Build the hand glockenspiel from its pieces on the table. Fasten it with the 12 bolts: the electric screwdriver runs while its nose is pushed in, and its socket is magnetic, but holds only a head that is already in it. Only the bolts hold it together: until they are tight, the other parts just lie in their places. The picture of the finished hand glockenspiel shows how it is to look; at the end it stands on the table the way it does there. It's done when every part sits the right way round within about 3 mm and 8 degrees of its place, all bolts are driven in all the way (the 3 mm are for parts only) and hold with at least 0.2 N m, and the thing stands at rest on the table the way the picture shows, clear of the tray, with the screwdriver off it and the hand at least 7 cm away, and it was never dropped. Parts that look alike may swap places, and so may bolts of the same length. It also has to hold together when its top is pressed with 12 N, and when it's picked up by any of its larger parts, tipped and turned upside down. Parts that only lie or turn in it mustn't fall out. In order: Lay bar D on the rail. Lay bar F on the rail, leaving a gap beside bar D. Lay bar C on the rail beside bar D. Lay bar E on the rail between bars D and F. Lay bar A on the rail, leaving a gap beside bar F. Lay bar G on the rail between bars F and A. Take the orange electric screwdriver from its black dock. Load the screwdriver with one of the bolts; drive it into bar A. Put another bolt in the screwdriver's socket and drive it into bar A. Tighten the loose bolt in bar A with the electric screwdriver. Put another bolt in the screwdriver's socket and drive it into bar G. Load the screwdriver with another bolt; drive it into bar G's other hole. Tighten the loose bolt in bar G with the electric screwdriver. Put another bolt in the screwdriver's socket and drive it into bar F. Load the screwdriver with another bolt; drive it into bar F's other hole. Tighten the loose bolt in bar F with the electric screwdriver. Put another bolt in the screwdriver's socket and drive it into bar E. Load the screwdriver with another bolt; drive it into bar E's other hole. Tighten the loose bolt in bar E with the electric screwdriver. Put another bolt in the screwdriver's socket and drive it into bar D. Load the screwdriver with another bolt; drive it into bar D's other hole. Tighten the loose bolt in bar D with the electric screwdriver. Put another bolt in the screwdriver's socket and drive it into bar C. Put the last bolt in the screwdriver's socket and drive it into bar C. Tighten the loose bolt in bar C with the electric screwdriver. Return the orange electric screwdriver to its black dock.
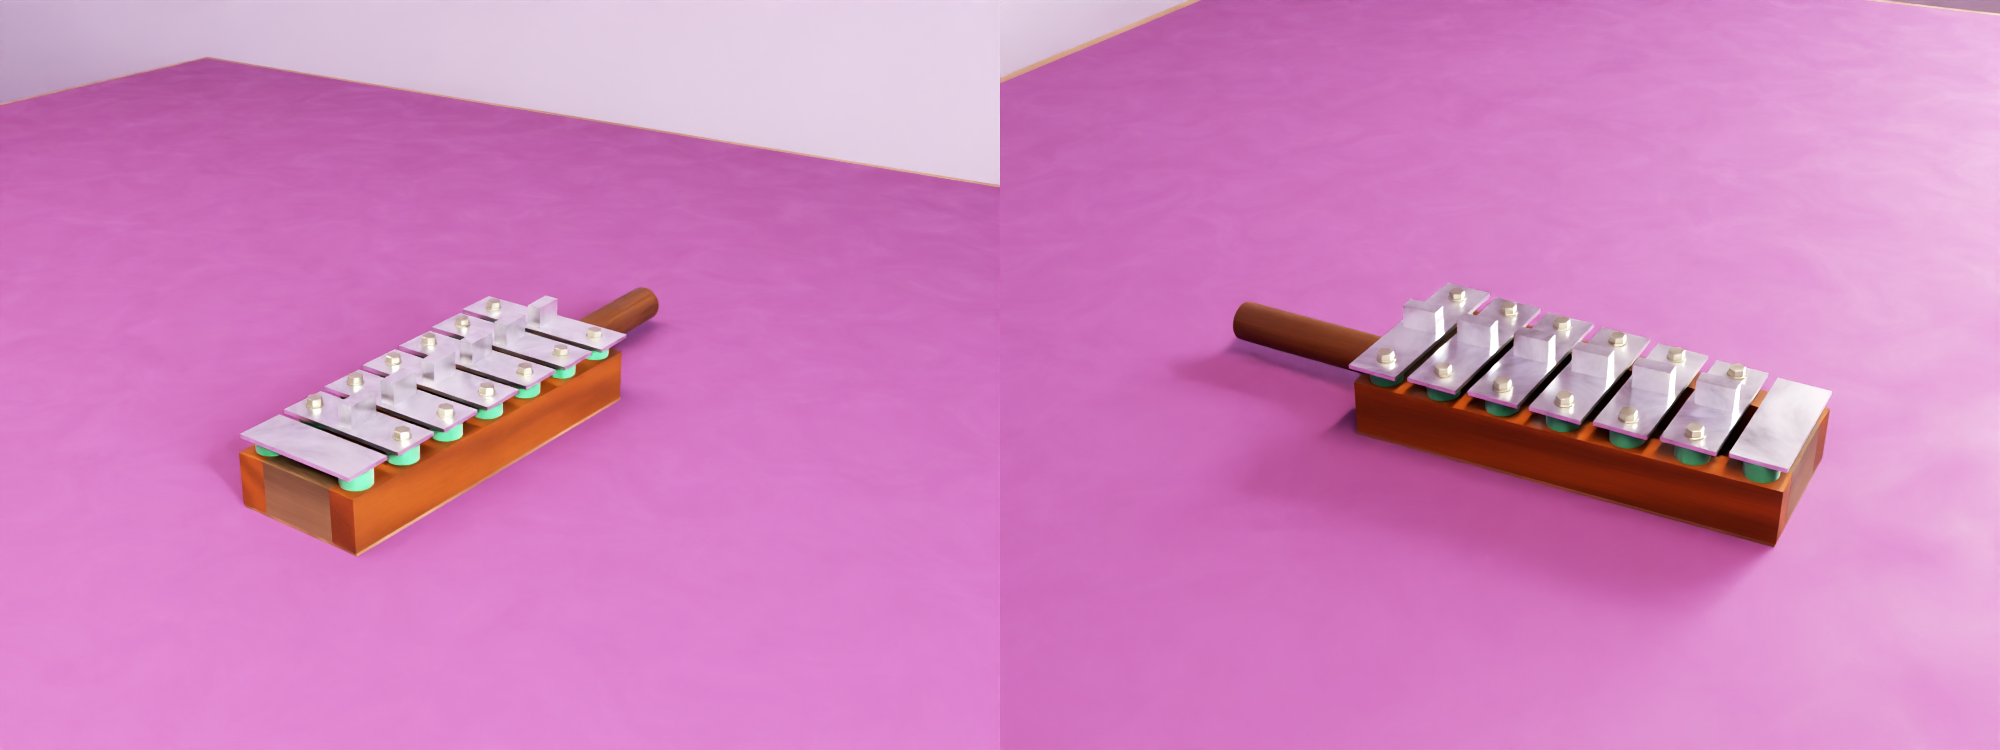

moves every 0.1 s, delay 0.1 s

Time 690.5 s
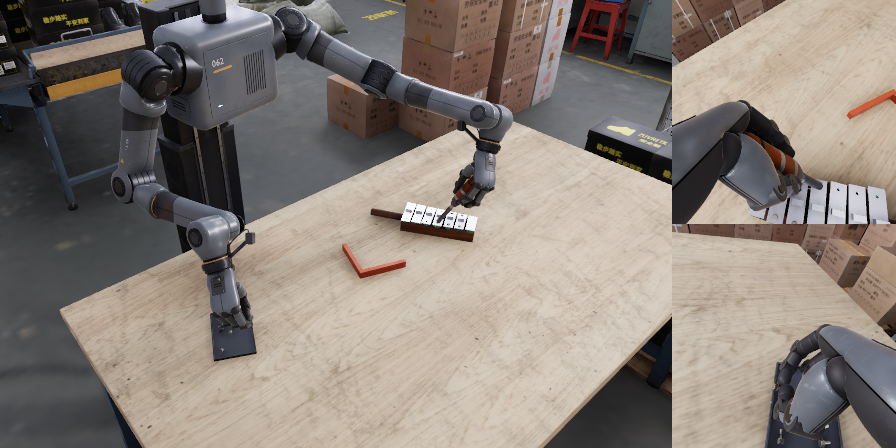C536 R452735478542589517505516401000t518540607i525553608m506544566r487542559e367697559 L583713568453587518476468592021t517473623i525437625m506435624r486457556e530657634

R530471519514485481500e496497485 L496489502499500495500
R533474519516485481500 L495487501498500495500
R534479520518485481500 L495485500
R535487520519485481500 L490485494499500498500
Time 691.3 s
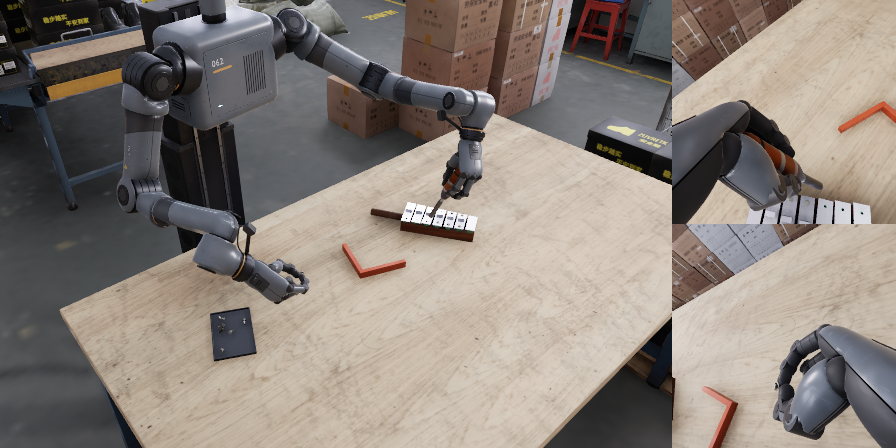C536 R483723498556533576562544435000t518540607i524553608m506544566r487542559e379697545 L570703561466593515475475593021t517473623i525437625m506435624r486457556e527665646

R537518521522485486500 L457487474497503494500
R535518520520487489500 L458487474498503494500
R531514520517489492500i500497498 L458488473498503494500
R524508522512492495500 L458487473497503494500
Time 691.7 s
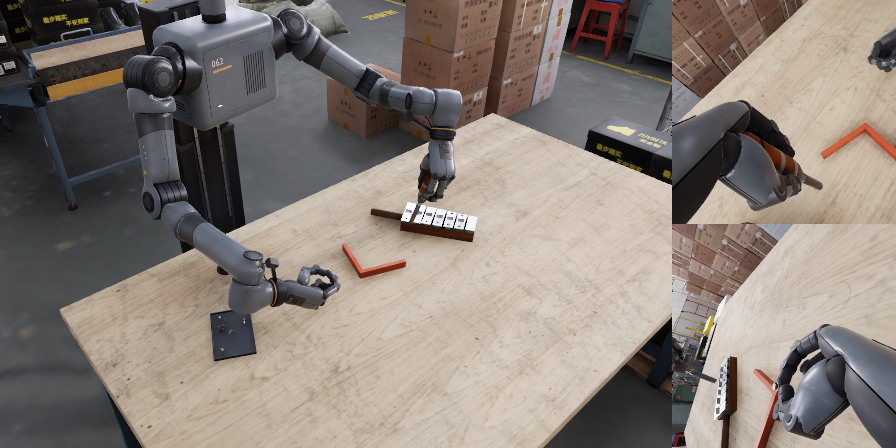C536 R497728507542499591580547463000t518540607i524553608m506544566r487542559e398695537 L551698549476596513477481595021t517473623i525437625m506435624r486457556e524669646

R517501523507495497500 L457486473497503494500
R511498520503498499500e502500502 L456486473497504494500
R508497516 L456486473497504494500
R504498510 L457487473496503494500
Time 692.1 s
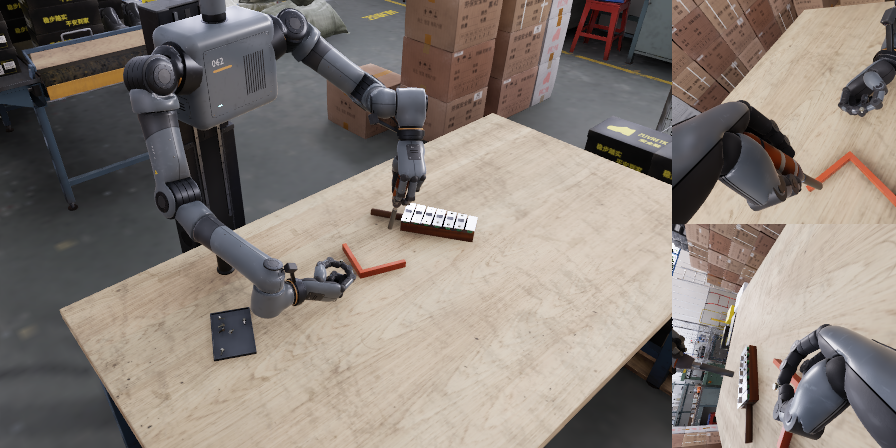C536 R503728516538492592583547470000t518540607i524553608m506544566r487542559e401695538 L533692537486598510480487597021t517473623i525437625m506435624r486457556e522671640

L458487474496503494500
L458487475497503495500
L458487475497503495500
L461489477497503495500
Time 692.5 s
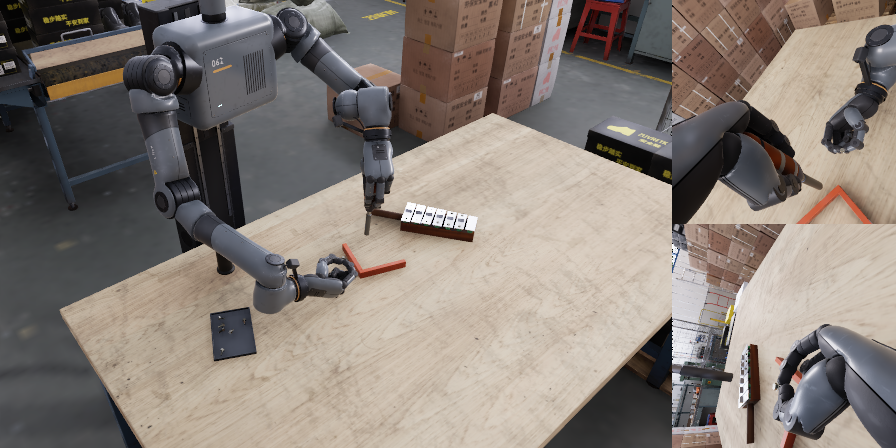C536 R503728517538492592583547470000t518540607i524553608m506544566r487542559e401695539 L515687525494600505484494598021t517473623i525437625m506435624r486457556e519672630

L467493480497502495500
L478501487498501496500
L490509494
L497509499499501500500
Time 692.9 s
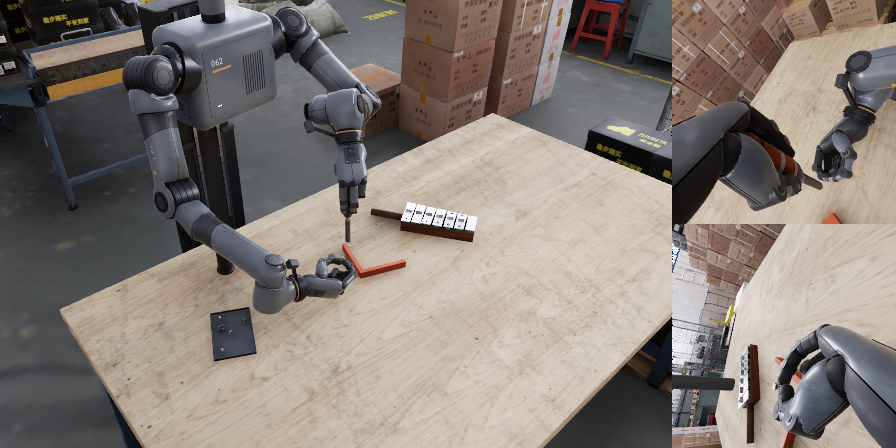C536 R503728517538492592583547470000t518540607i524553608m506544566r487542559e401695539 L505687519500600503485497599021t517473623i525437625m506435624r486457556e517672624

L500504501
hold
L500499500
hold
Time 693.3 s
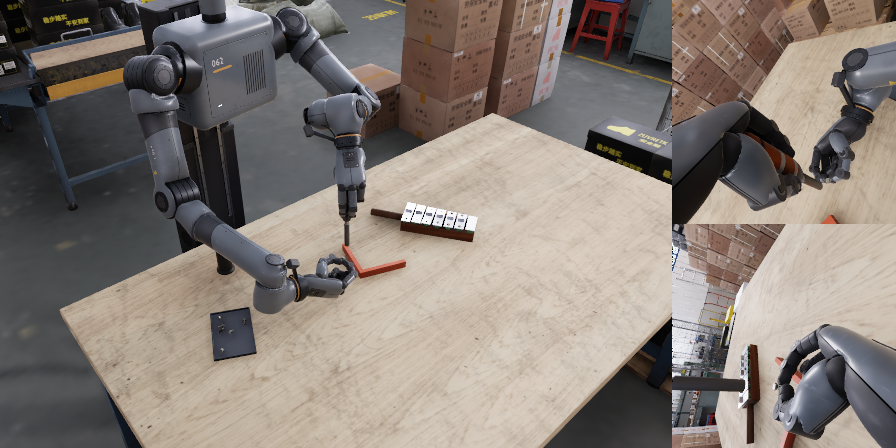C536 R503728517538492592583547470000t518540607i524553608m506544566r487542559e401695539 L505689519500600502486498599021t517473623i525437625m506435624r486457556e516673625

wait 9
Li500515494
hold
hold
Li500515495
Li500515495
Li500515495
Li500515495
Li500515495
Li500515495
Li500515495
Lt503468487i500515495
Li500515495
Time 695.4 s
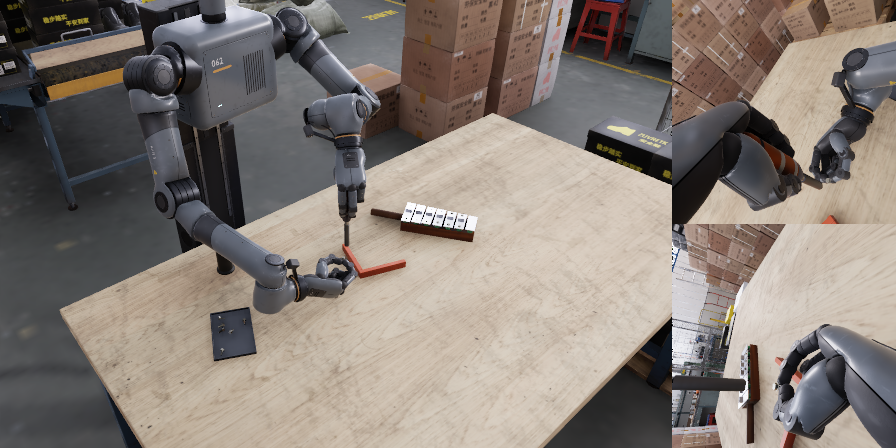C536 R503728517538492592583547470000t518540607i524553608m506544566r487542559e401695539 L505689519500600502486498599021t517473623i525437625m506435624r486457556e516673625

Li500515495
Li500515495m499516493
Li500515495
L499500499i500515495
L498504497500499500500t504468487i500515495
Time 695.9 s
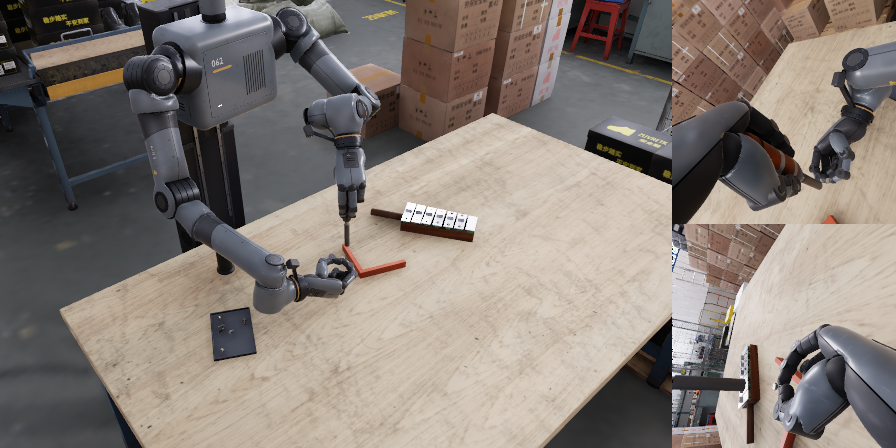C536 R503728517538492592583547470000t518540607i524553608m506544566r487542559e401695539 L505689519500600502486498599021t516473623i525437625m506435624r486457556e516673625

L497508494501499501500i500515495
L496510493i500515495
L496509493i500515495
L497509497i500515495
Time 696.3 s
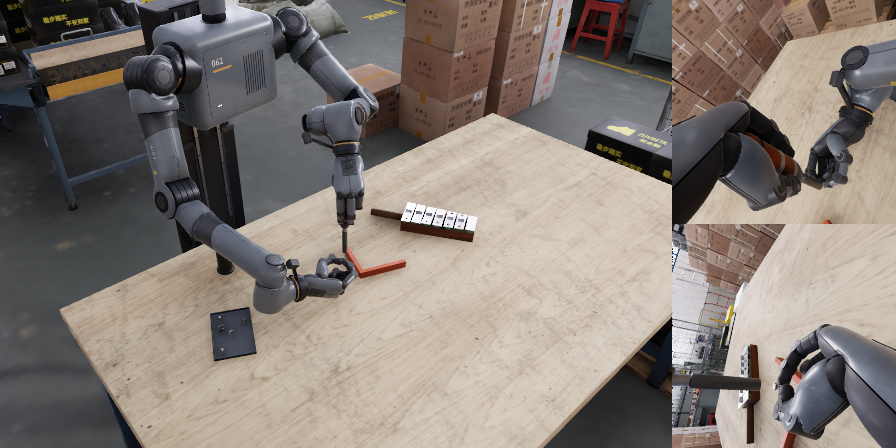C536 R503728517538492592583547470000t518540607i524553608m506544566r487542559e401695539 L503693516499600503485496599021t517473623i525437625m506435624r486457556e515673623

L498507499500500500500i500515495
R500499501t502502499 L500505500i500515495
L501503500i500515495
L501501500i500515495
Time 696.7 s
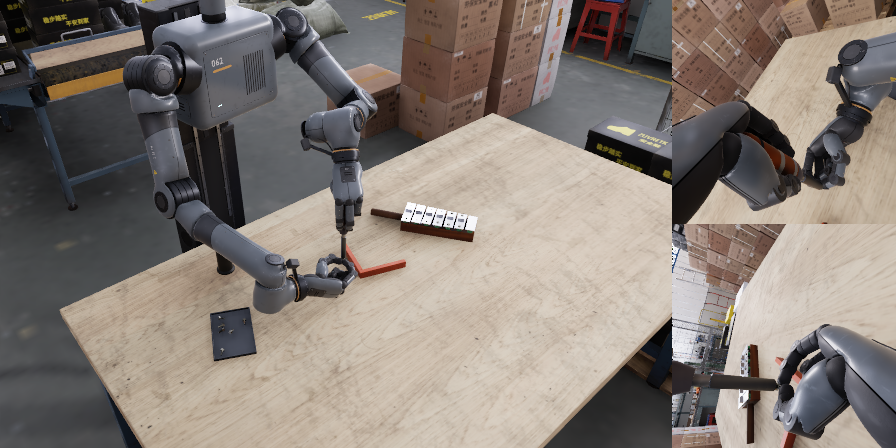C536 R503728517538492592583547470000t518540607i524553608m506544566r487542559e401695539 L503696515499600503485496599021t517473623i525437625m506435624r486457556e514674623

L501500500i500515495
L501500501i500515495
L500499503i500515495
L498499503i500515495
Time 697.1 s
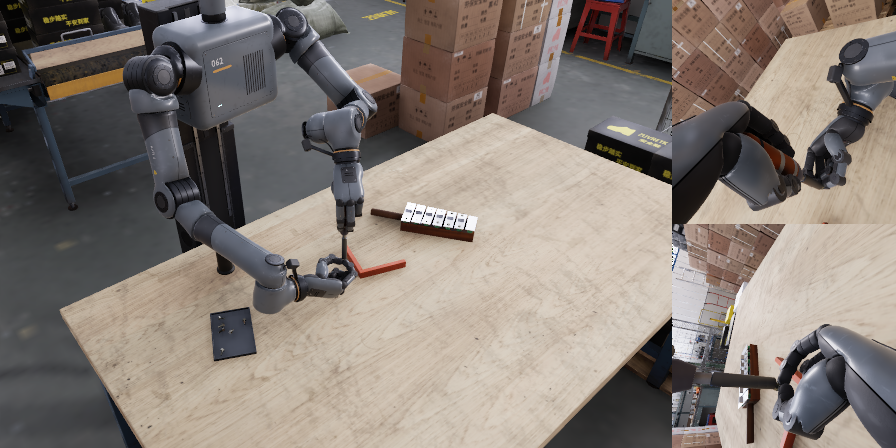C536 R503728517538492592583547470000t518540607i524553608m506544566r487542559e401695539 L503696516499600503485496599021t517473623i525437625m506435624r486457556e514674623

L497500501i500515495
L497500499i500515495
L498500498i500515495
Rt501502499 L500499498i500515495
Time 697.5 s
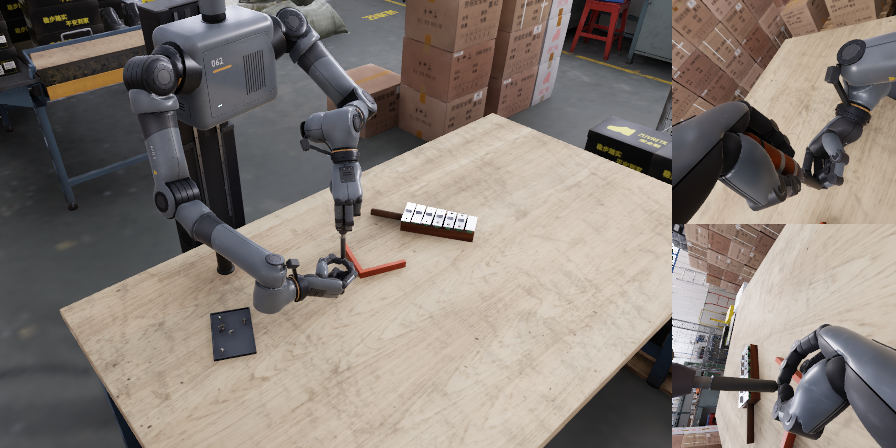C536 R503728517538492592583547470000t518540607i524553608m506544566r487542559e401695539 L502696516499600504485496599021t517473623i525437625m506435624r486457556e514674623

L501499498i500515495
L502499499i500515495
L502499501i500514495
Ri500496498 L501499502i500514495
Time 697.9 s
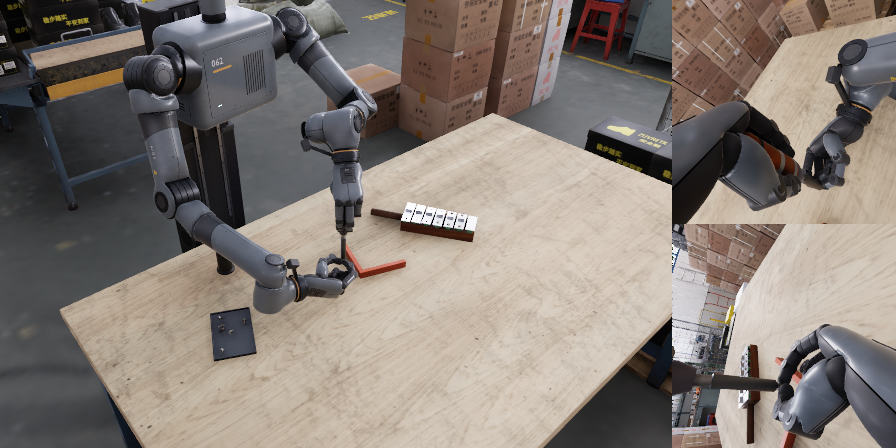C536 R503728517538492592583547470000t518540607i525553608m506544566r487542559e401695539 L503696515499600504485496599021t517473623i525437625m506435624r486457556e514674623

L500499502500503500500i500515495
L499499501500510500500i500515495
Rt501503499 L499500501500518500500i500515495
Rm500501499r500500499 L499500501500526500500i500515495
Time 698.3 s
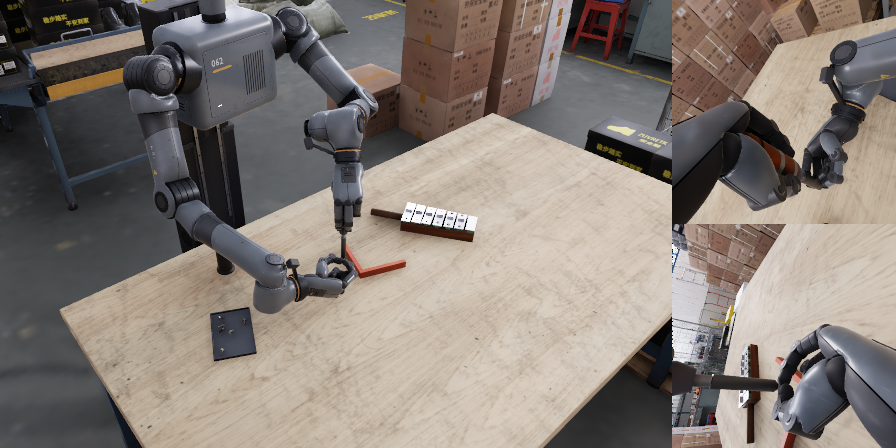C536 R503728517538492592583547470000t519540607i524553608m506544566r487542559e401695539 L503696516499600504500496600021t517473623i525437625m506435624r486457556e516673623

Rr500500498 L500499501500530500500i500515495
Rr500500499 L500498501500531500500i500515495
Rm500500501 L500498501499531500500i500515495
Rr500500501 L500499500499530500500i500515495
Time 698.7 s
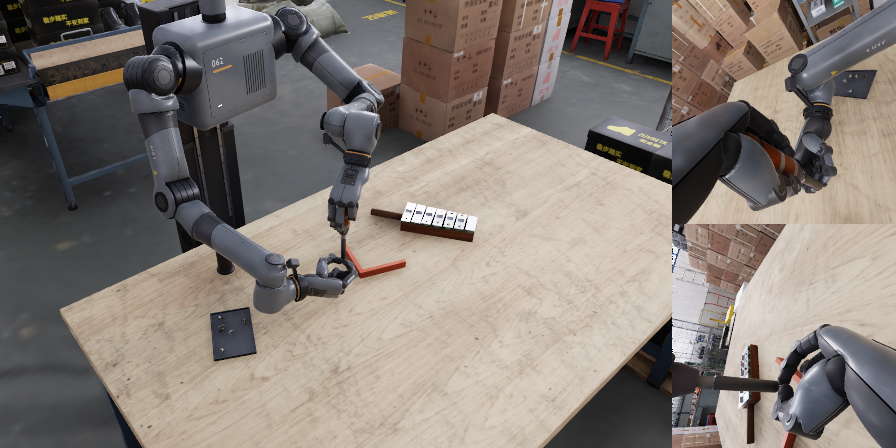C536 R504727517538492592583547470000t518540607i524553608m506545565r487542558e401695539 L503696516502600504545496589021t517473623i525437625m506435624r486457556e519667622

L500499500500520500500i500515495
L500499500500498500500t504468487i500515495
L500499500500478500500i500515495
L500500500500468500500i500515495
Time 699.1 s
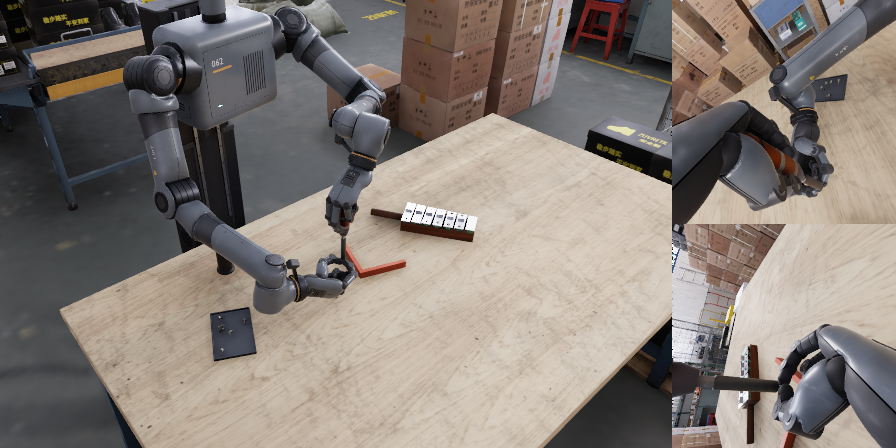C536 R503728517538492592583547470000t518540607i524553608m506545566r487542558e401695539 L503697516501600504546496589021t517473623i525437625m506435624r486457556e519667621

L499500500500464500500i500515495
Rt501502499 L499500499500463500500i500515495
L499500499500464499500i500515495
L499500499500466499500i500515495
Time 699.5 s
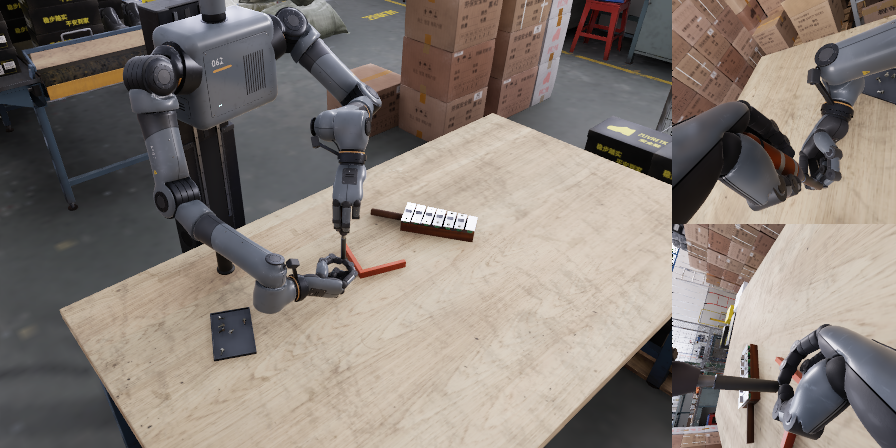C536 R503728517538492592583547470000t518540607i524553609m506545566r487542559e401695539 L503697516499600504493496600021t517473623i525437625m506435624r486457556e516673623

L500500499499471499500i500515495
L500500500500478499500i500515495
L500500500500489500500i500514495
L500500500500503500500i500515495
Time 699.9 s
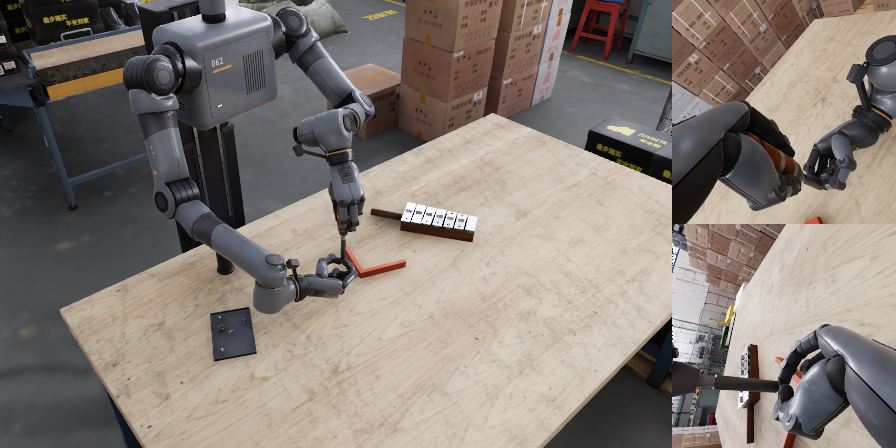C536 R503728517538492592583547470000t518540607i524553609m506545566r487542559e401695539 L503697515498600503461496592021t517473623i525437625m506435624r486457556e512675621

L500500501500512500500i500515495
L500500502500514500500i500515495
L500499502500513500500i500515495
L499499501500511500500i500515495
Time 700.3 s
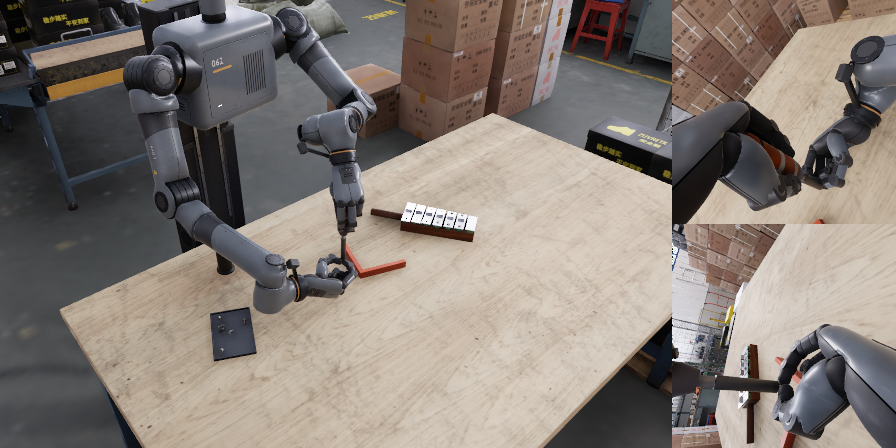C536 R503728517538492592583547470000t518540607i524553609m506545566r487542559e401695539 L503697516498600504479496598021t517473623i525437625m506435624r486457556e514674623

Rt501503499 L498499500500507500500i500515495
Li500515495
L499500499i500515495
L500500499i500515495
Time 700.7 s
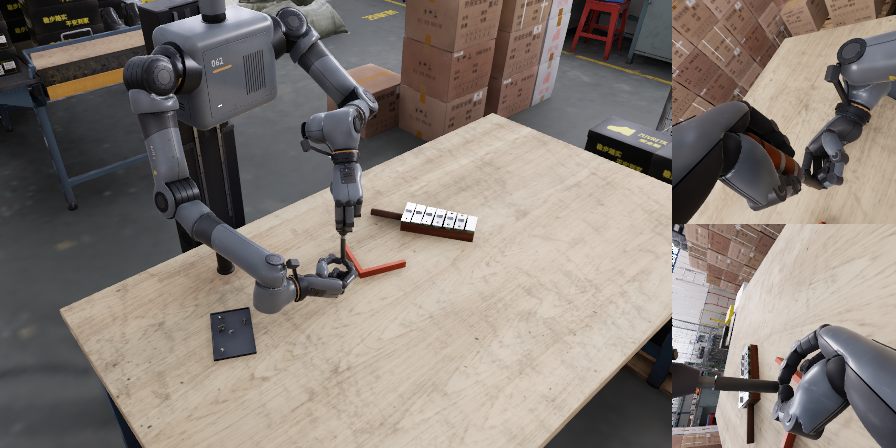C536 R503728517538492592583547470000t518540607i524553609m506545566r487542559e401695539 L503697515499600504485496599021t517473623i525437625m506435624r486457556e515674623

L501499500i500514495m499516493
Li500514495m499516493
L500499501i500515495m499516493
Li500515495m499516493
Li500515495m499516493
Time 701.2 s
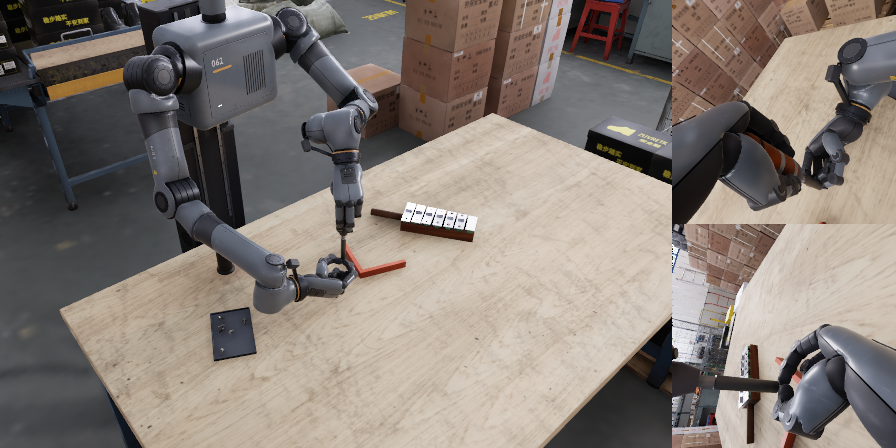C536 R503728517538492592583547470000t518540607i524553609m506545566r487542559e401695539 L503697516498600504485496599021t517473623i525437625m506435624r486457556e515674623

Li500514495m499516493
Li500514495m499516493
Li500515495m499516493
Li500515495m499516493
Li500514495m499516493e472524495
Li500514495m499516493
L499500500i500514495m499516493
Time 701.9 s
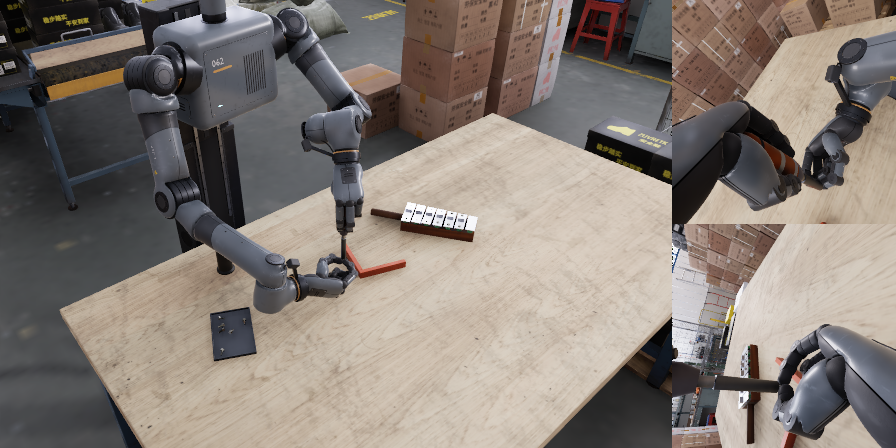C536 R503728517538492592583547470000t518540607i524553609m506545566r487542559e401695539 L503697516498600504485496599021t517473623i525437625m506435624r486457556e508680622

Li500515495m499516493
Li500514495m499516493
Li500514495m499516493
Li500514495m499516493
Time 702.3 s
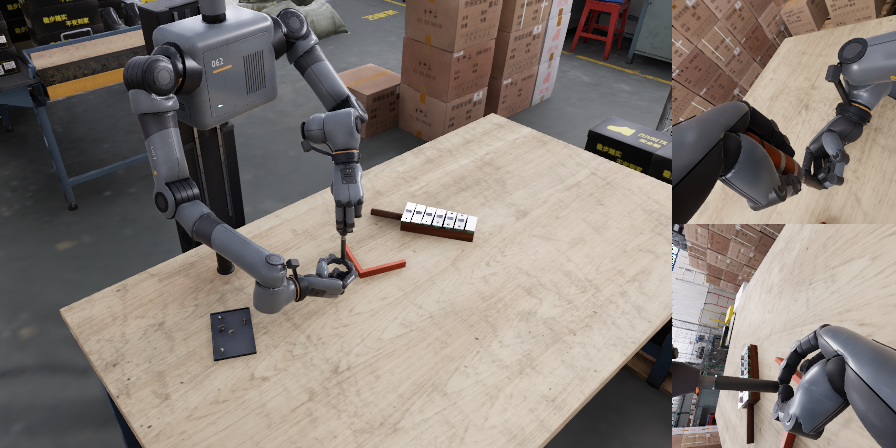C536 R504728517538492592583547470000t518540607i524553609m506545566r487542559e401695539 L503697516498600504485496599021t517473623i525437625m506435624r486457556e508679621

Li500514495m499516493
Li500514495m499516493
Li500514495m499516493
Li500514495m499516493
Li500514495m499516493
Li500514495m499516493
Li500514495m499516493
Li500514495m499516493
Li500514495m499516493
L500499501499501499500i500514495m499516493
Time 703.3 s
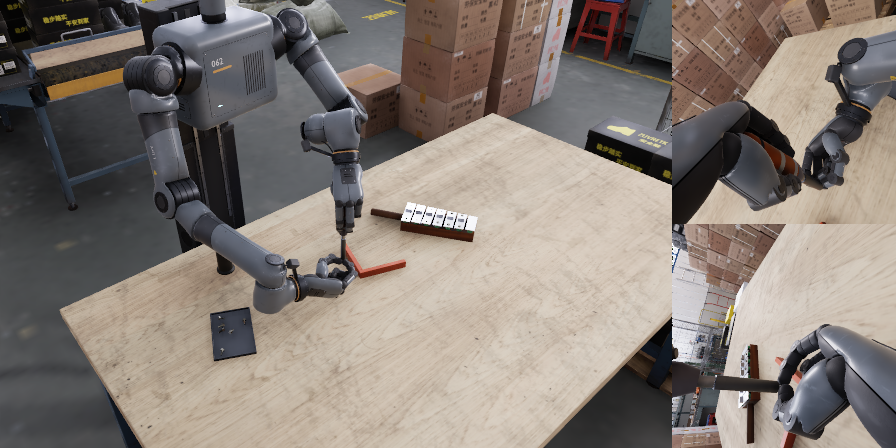C536 R503728517538492592583547470000t518540607i524553609m506545566r487542559e401695539 L503697515498600504485496599021t517473623i525437625m506435624r486457556e508679621

Li500514495m499516493
L499500502500500500500i500514495m499516493
L499500501i500514495m499516493
L499499499i500514495m499516493
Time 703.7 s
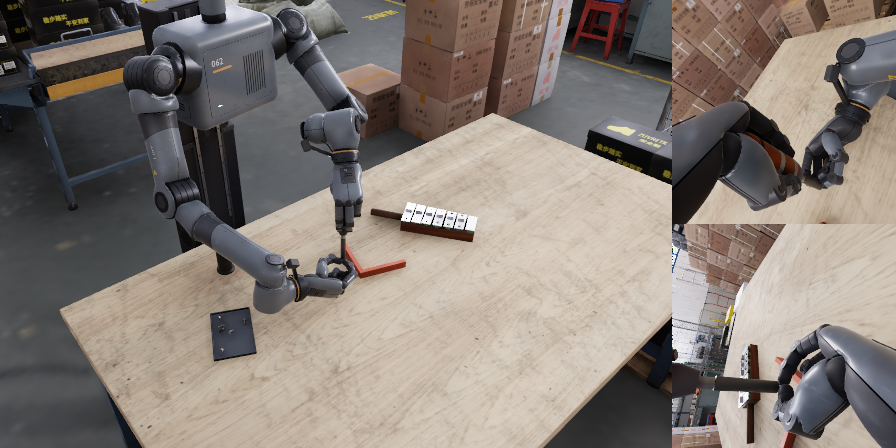C536 R503728517538492592583547470000t518540607i524553609m506545566r487542559e401695539 L503697516499600503486496599021t517473623i525437625m506435624r486457556e508680622

L499499498i500514495m499516493
L500500498i500514495m499516493
L502499499i500514495m499516493
L503499500i500514495m499516493
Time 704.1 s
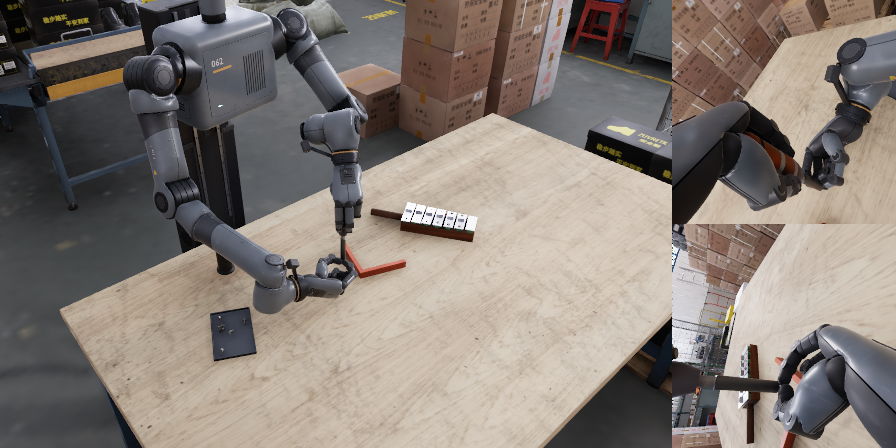C536 R503728517538492592583547470000t518540607i524553609m506545566r487542559e401695539 L503697515499600504486496599021t517473623i525437625m506435624r486457556e508679621

L502499502i500514495m499516493
L500499503i500514495m499516493
L499499503t503468487i500514495m499516493
L498500502i500514495
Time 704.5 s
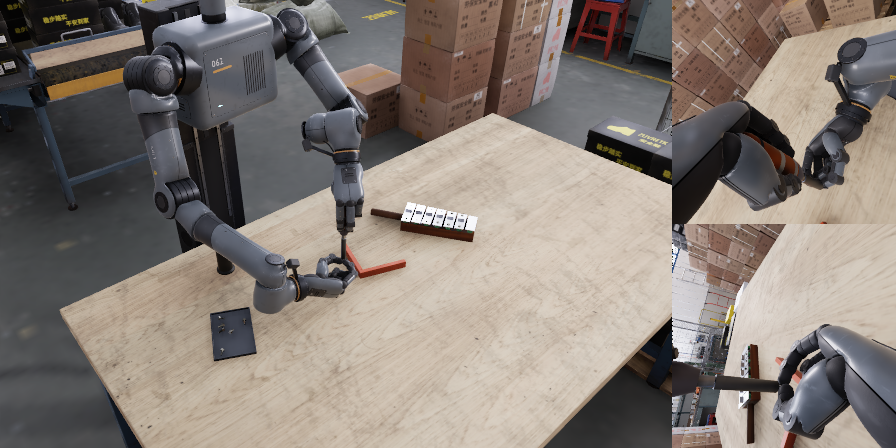C536 R504728517538492592583547470000t518540607i524553609m506545566r487542559e401695539 L503697516498600504486496599021t517473623i525437625m506435624r486457556e508680622

L498500500i500514495
L499500499500501500500i500514495
L500500499500507500500i500514495
L500499500500515500500i500514495
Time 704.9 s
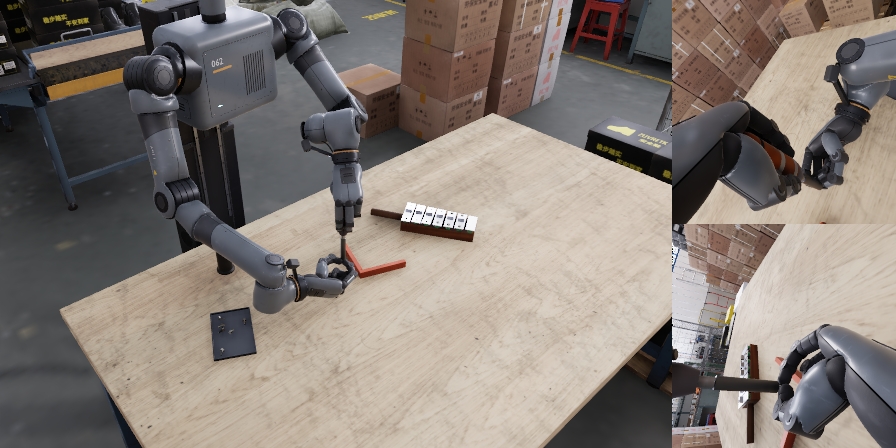C536 R503728517538492592583547470000t518540607i524553609m506545566r487542559e401695539 L503697516499600504490496599021t517473623i525437624m506435624r486457556e508679622

L500499501500523500500i500514495
L501499501500529500500i500514495
L501499501500531500500i500514495
L500500501500531500500i500514495
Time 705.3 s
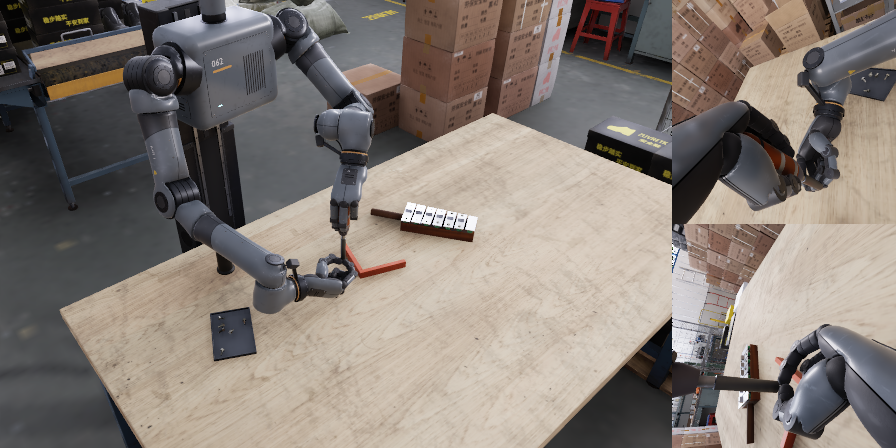C536 R503728517538492592583547470000t518540607i525553609m506545566r487542559e401695539 L503697516501600504530496595021t517473623i525437624m506435624r486457556e513675621

L500499501500530500500i500514495
L500499501500526500500i500514495
L500499500500507500500i500514495
L500499500500485500500i500514495
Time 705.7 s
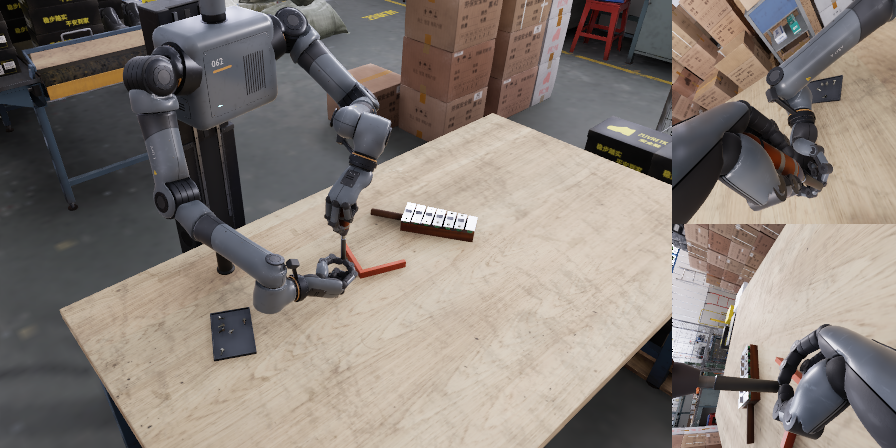C536 R504728517538492592583547470000t518540607i525553609m506545566r487542559e401695539 L503697516502600504558496581021t517473623i525437624m506435624r486457556e515670618

L500500500499471500500i500514495
L500499500499465500500i500514496
L500499500500464500500i500514496
L499500499500464499500i500514496
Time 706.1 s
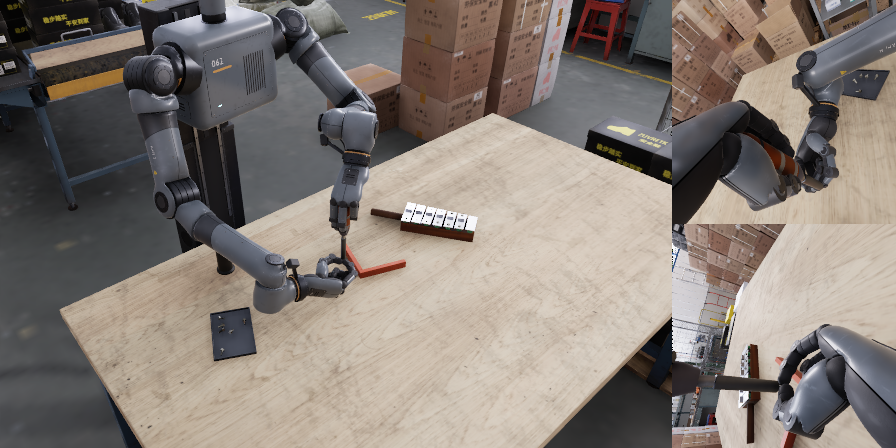C536 R503727517538492592583547470000t518540607i525553609m506545566r487542559e401695539 L503696516499600504513496599021t517473623i525437625m506435624r486457556e512676622

L499500498500465499500i500514495
L500500499500468499500i500514495
L500499500500475500500i500514495
L500500500500484500500i500514495
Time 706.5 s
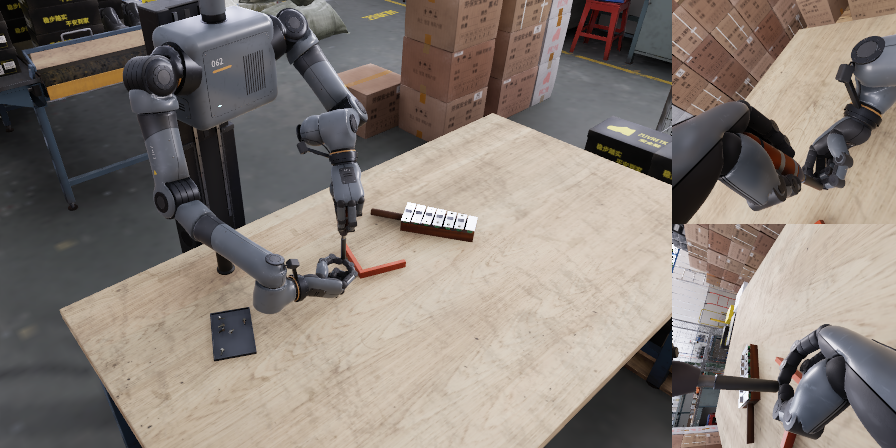C536 R503728517538492592583547470000t518540607i524553609m506545566r487542559e401695539 L503696515498600503466496594021t517473623i525437625m506435624r486457556e506680621

L500500500500497499500i500514495
L500500500500509499500i500514495
L500500501500514500500i500514495
L501499502500514500500i500514495
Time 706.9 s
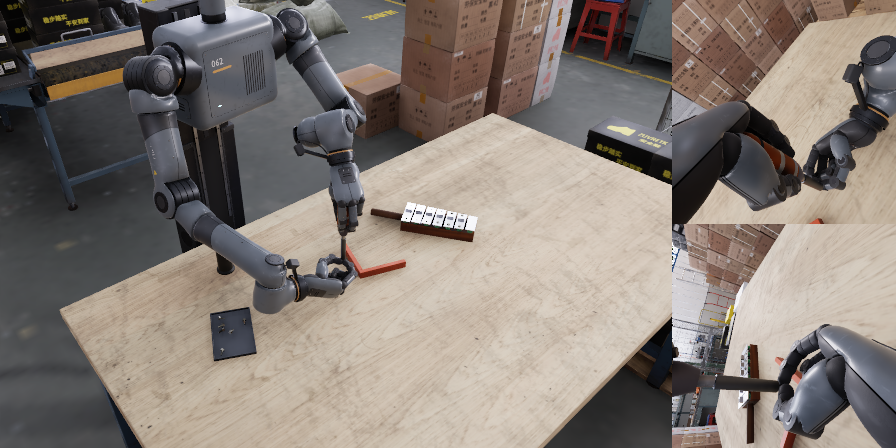C536 R503728517538492592583547470000t518540607i525553609m506545566r487542559e401695539 L503697515498600503473496596021t517473623i525437625m506435624r486457556e507680621

L500499502500512500500i500514495
L498499501500509500500i500514495
Li500514495
L499500499i500514495
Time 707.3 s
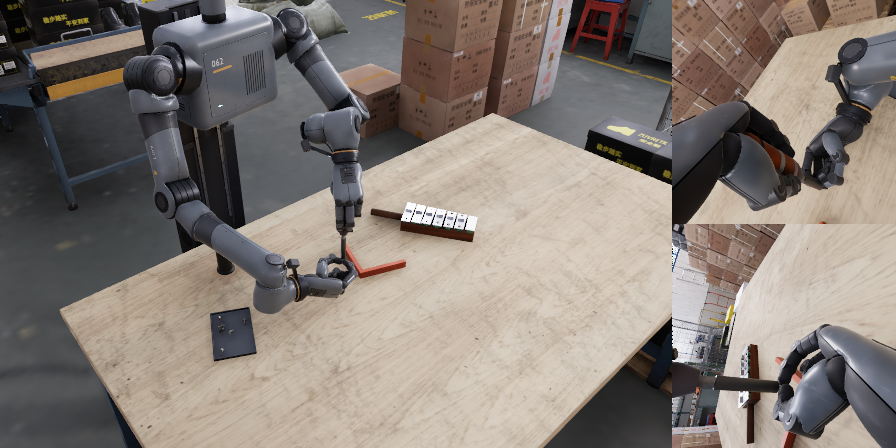C536 R503728517538492592583547470000t518540607i524553609m506545566r487542559e401695539 L503697516499600503486496599021t517473623i525437625m506435624r486457556e509679622

L500499499i500514495
Li500514495
L501499500i500514495
Li500514495
L500500501i500514495
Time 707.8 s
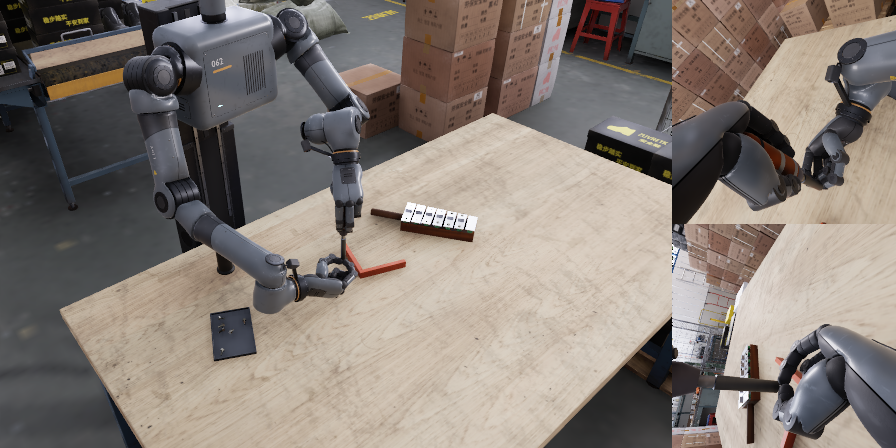C536 R503728517538492592583547470000t518540607i525553609m506545566r487542559e401695539 L503697515499600504485496599021t517473623i525437625m506435624r486457556e509679622

Ri500495497 Li500514495
Li500514495
L500499500i500514495
Li500514495
Li500514495
Li500514495e482512496
Li500514495
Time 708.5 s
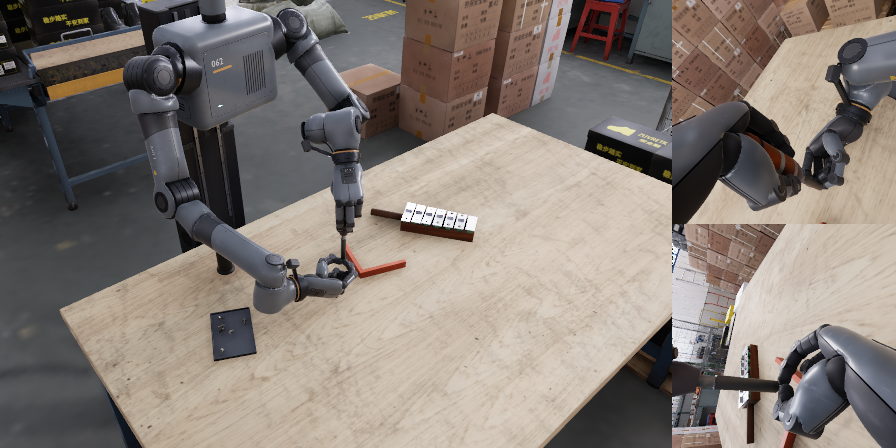C536 R504728517538492592583547470000t518540607i524553609m506545566r487542559e401695539 L503696515498600503485496599021t517473623i525437625m506435624r486457556e506681621

Li500514495
Li500514495
Li500514495
Li500514495
